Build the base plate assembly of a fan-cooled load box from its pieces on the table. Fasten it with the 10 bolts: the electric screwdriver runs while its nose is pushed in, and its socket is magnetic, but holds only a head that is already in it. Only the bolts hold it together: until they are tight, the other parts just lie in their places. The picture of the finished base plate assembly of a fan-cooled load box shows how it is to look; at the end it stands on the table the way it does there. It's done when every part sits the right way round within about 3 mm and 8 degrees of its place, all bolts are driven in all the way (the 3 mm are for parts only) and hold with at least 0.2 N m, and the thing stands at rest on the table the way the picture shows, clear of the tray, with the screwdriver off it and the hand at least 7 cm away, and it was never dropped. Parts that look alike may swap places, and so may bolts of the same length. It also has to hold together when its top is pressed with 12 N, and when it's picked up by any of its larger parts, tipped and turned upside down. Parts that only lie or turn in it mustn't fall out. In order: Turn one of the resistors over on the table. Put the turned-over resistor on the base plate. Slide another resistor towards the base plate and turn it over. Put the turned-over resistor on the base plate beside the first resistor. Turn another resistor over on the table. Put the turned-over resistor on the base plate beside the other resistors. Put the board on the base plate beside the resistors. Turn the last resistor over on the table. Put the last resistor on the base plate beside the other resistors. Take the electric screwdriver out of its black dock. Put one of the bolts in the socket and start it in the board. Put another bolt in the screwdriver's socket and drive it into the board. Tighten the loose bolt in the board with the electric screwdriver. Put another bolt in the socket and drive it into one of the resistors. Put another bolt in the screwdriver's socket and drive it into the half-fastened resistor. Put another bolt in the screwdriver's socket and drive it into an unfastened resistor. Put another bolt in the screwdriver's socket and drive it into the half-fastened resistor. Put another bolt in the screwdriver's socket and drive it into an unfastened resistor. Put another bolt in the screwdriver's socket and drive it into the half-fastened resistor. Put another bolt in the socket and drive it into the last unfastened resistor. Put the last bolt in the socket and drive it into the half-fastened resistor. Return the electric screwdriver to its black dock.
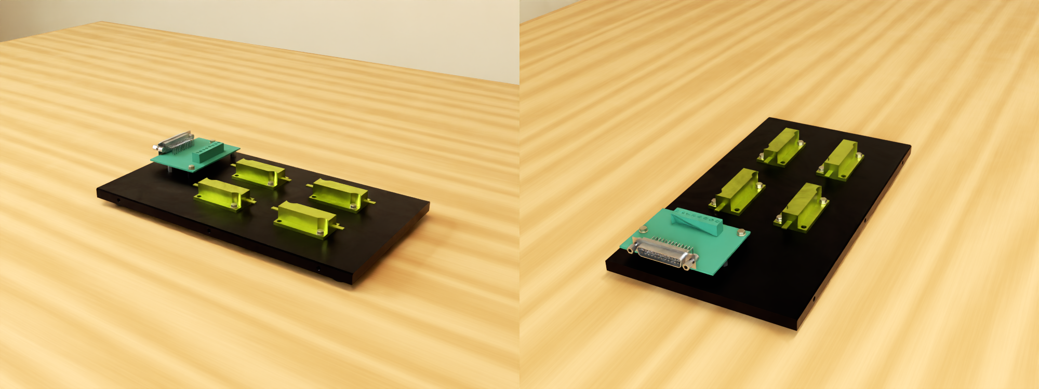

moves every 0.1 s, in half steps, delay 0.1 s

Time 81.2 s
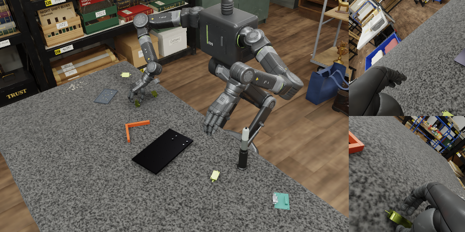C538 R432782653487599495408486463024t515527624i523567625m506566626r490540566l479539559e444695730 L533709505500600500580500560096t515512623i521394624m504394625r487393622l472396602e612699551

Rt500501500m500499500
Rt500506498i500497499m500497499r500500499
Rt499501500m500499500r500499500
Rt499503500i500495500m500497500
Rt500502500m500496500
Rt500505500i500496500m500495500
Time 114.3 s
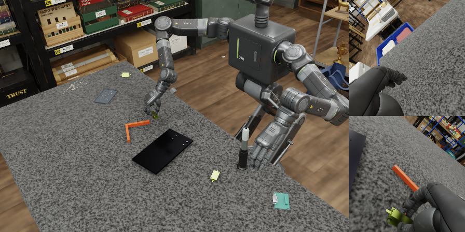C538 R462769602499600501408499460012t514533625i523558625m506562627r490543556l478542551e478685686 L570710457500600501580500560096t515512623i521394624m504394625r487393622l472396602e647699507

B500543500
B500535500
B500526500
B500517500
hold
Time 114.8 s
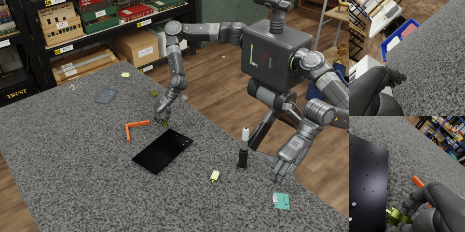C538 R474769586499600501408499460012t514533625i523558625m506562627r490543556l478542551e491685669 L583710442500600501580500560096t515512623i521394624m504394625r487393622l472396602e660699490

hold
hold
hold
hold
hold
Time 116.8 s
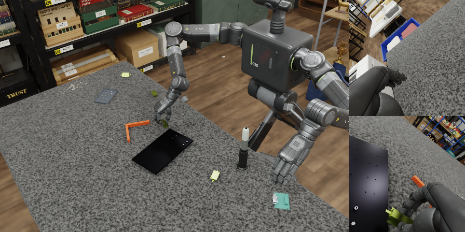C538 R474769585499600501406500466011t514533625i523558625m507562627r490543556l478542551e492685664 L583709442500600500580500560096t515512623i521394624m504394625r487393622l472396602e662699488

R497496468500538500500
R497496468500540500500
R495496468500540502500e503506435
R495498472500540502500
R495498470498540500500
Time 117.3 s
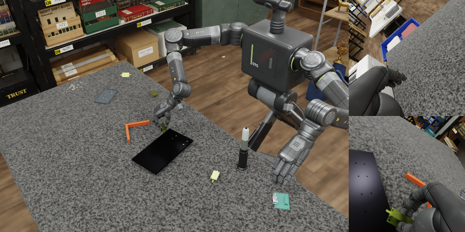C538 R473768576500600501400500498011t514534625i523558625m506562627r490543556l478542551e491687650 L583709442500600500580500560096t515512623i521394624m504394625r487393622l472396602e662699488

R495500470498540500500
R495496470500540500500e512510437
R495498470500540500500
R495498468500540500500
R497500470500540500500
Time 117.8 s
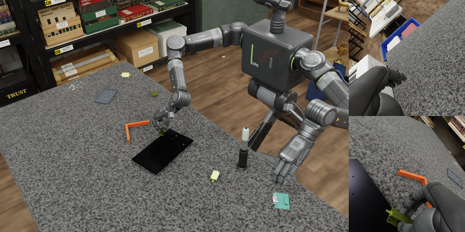C538 R472768568500600500405499533011t514534625i523558625m506562627r490543556l478542551e494690634 L583710442500600500580500560096t515512623i521394624m504394625r487393622l472396602e662699488

R497502470500540500500
R495514472500534502500
R494530475500530502500
R496538487498518500500
R498534498498508500500
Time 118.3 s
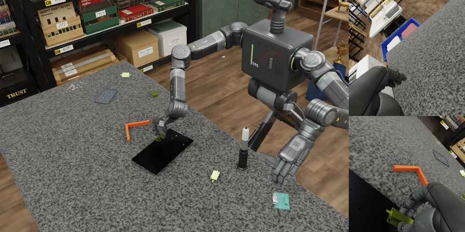C538 R471771560499600501421499561011t514534625i523558625m506562627r490543556l478542551e501697619 L583709442500600500580500560096t515512623i521394624m504394625r487393622l472396602e662699488

R497520505
hold
R500498502
hold
hold
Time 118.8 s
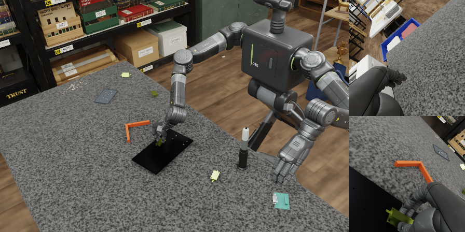C538 R470776560499600500423499564011t514534625i523558625m506562627r490543556l478542551e502700617 L583709442500600500580500560096t515512623i521394624m504394625r487393622l472396602e662698488

hold
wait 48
R502500502500502502500
R504506501503506504500e511502480
R506510501505508505500
R502510502505508503500
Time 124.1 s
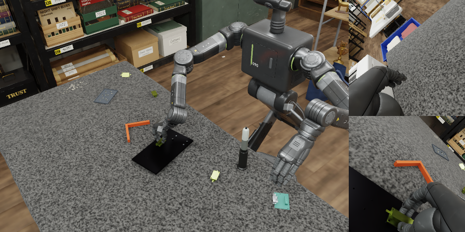C538 R471777560498600501424498565011t514534625i523558625m506562627r490543556l478542551e503701616 L583709442500600500580500560096t515512623i521394624m504394625r487393622l472396602e662698488

R501510504
R499506504
R500502502
R500500502
hold
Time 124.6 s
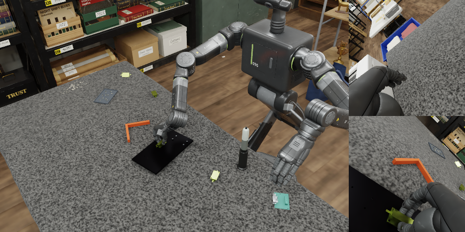C538 R471779560497600503426495568011t514534625i523558625m506562627r490543556l478542551e505702613 L583709442500600500580500560096t515512623i521394624m504394625r487393622l472396602e662698488

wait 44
Rt502517494m499489495r500500501
Rt502511496i500498499m500493496r500499503l501499502
Rt501501499i500503500m500498498r500498508l501498505
Rt501497500i501505501m500501499r500499506
Rt501496500i500505501m500501499l500499504
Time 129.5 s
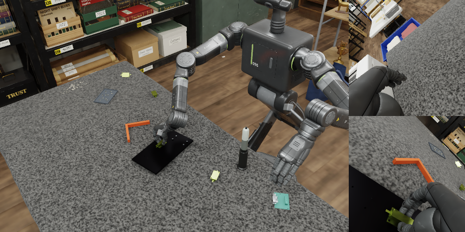C538 R471779560497600503426495568013t514533624i523559625m507563626r490541561l479540554e505702613 L583709442500600500580500560096t515512623i521394624m504394625r487393622l472396602e662698488

Rr500500502
Ri500501500r500499503l500499504
Rr500499503
Rt500497500i500504499m500504500
Rt500496500i500505500m500505500
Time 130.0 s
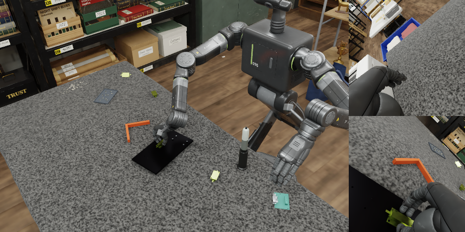C538 R471779560497600503426495568019t515530624i524563626m507564625r490540566l479539560e505702613 L583709442500600500580500560096t515512623i521394624m504394625r487393622l472396602e662698488

Rt500496500
Ri500502500
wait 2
R500496502t500496500i500504500m500504500
R502492502t500495500i500505500m500505500
R502486502t500496500i500504500m500503500
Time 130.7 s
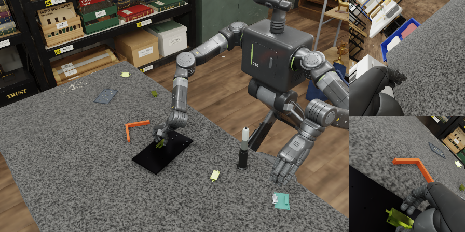C538 R471779560497600503426495568029t515525624i524569625m507569625r490540566l479539560e505702613 L583709442500600500580500560096t515512623i521394624m504394625r487393622l472396602e662698488

R502480502t500494500i500505500m500505500
R502476502i500504500
R502476500
R500476500
R500480502
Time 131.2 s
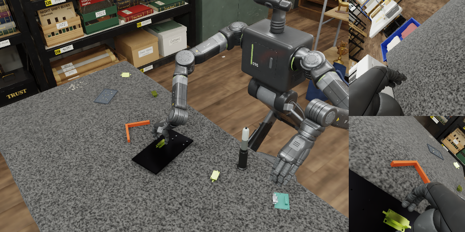C538 R471775559497600503426495567043t515518624i524576625m507576625r490540566l479539560e504700614 L583709442500600500580500560096t515512623i521394624m504394625r487393622l472396602e662698488

R500486502
hold
hold
hold
hold
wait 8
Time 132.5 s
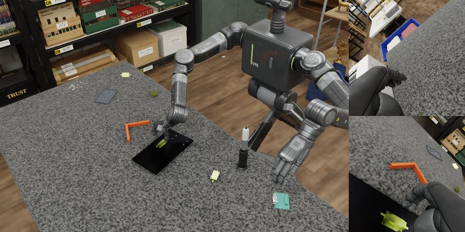C538 R471772559497600503426495568044t515517624i524576625m507576625r490540566l479539560e504699614 L583709442500600500580500560096t515512623i521394624m504394625r487393622l472396602e662698488

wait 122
R501496504
R501486504
R499474504
R498476502
R500486502
hold
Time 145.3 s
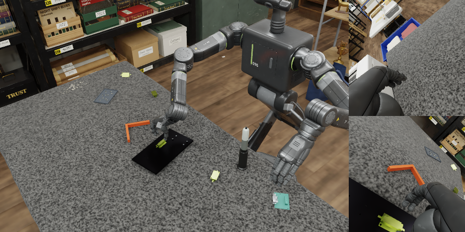C538 R471769559497600503426495568044t515517624i524576625m507576625r490540566l479539560e503697615 L583709442500600500580500560096t515512623i521394624m504394625r487393622l472396602e662698488

hold
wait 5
B500502500
B500512500
B500526500
R506498497500500502500 B500537500
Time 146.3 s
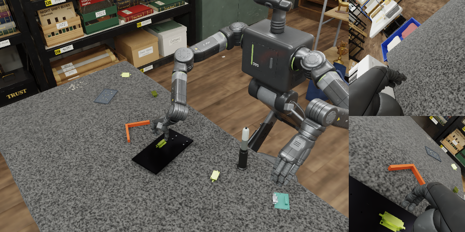C538 R472769558497600503426496568044t515517624i524576625m507576625r490540566l479539560e504697614 L584709440501600500580500560096t515512623i521394624m504394625r487393622l472396602e663698487

B500543500
B500543500
B500535500
B500521500
hold
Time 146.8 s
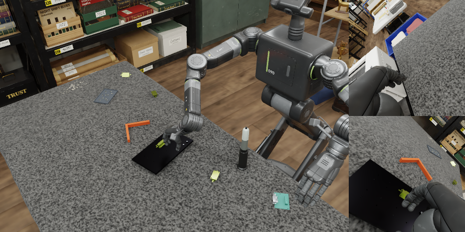C538 R486769539496600504426494567044t515517624i524576625m507576625r490540566l479539560e516697597 L598710421500600501580500560096t515512623i521394624m504394625r487393622l472396602e676698471

hold
hold
hold
hold
hold
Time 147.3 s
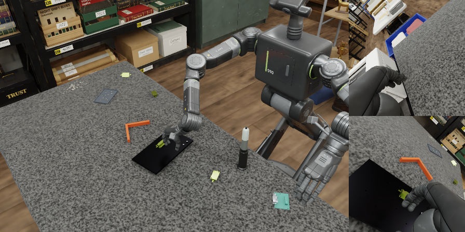C538 R485769541497600503426495568044t515517624i524576625m507576625r490540566l479539560e517697596 L597709423500600500580500560096t515512623i521394624m504394625r487393622l472396602e676698469

hold
hold
hold
hold
hold
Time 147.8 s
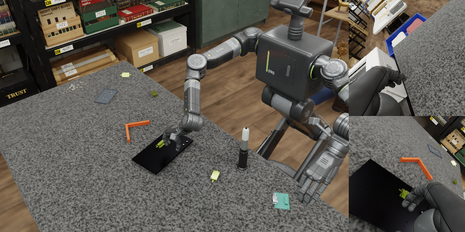C538 R486769540496600503426495568044t515517624i524576625m507576625r490540566l479539560e517697596 L597709423500600500580500560096t515512623i521394624m504394625r487393622l472396602e676698469

hold
hold
hold
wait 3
R502498502500496500500
R504498499500488500500
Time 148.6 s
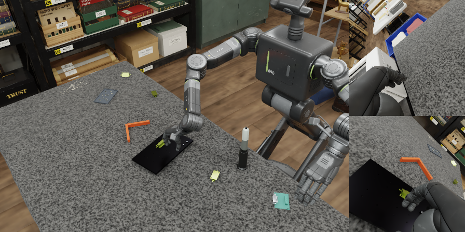C538 R486769540496600503426495568044t515517624i524576625m507576625r490540566l479539560e517697596 L597709423500600500580500560096t515512623i521394624m504394625r487393622l472396602e676698469

R510496496500478500500
R515496493500470500500
R518496489500464500500
R520498485498462498500
R520496485498462498500
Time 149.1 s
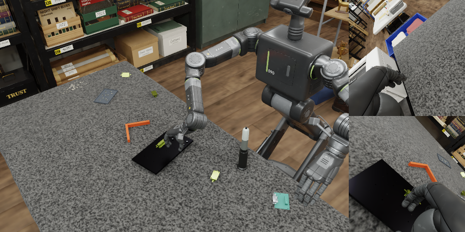C538 R488769538496600503414495551044t515517624i524576625m507576625r490540566l479539560e516695599 L597709423500600500580500560096t515512623i521394624m504394625r487393622l472396602e676698469

R518494485500460500500e492484513
R518494487500458500500
R518496489500460500500
R518496489500460500500
R520496486500460498500
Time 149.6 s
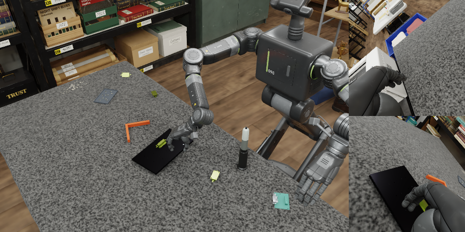C538 R493768534496600501402496518044t515517624i524576625m507576625r490540566l479539560e513692603 L597709422500600500580500560096t515512623i521394624m504394625r487393622l472396602e676698469

R518496489500460498500e492486515
R518494489498460498500
R516494487498460500500
R516494487500460500500i500501500
R520494486500460500500
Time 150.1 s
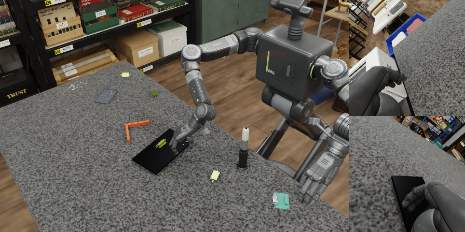C538 R498767530496600500401496483044t515517624i524576625m507576625r490540566l479539560e511689608 L597709423500600500580500560096t515512623i521394624m504394625r487393622l472396602e676698469

R518494487500460498500e494488513
R518496487500460498500
R518496487500458498500t500499500m500501500
R520494488500460500500
R519494491498460500500
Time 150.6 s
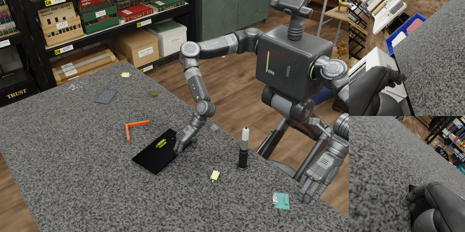C538 R503767526497600499414497449045t515517624i524577625m507577625r490540566l479539560e510687611 L597709422500600500580500560096t515512623i521394624m504394625r487393622l472396602e676699469

R520494488498460500500e498488511
R518494487500460498500i500501500
R518494487500460498500
R518496487500460500500t500499500m500501500
R520494486500460500500
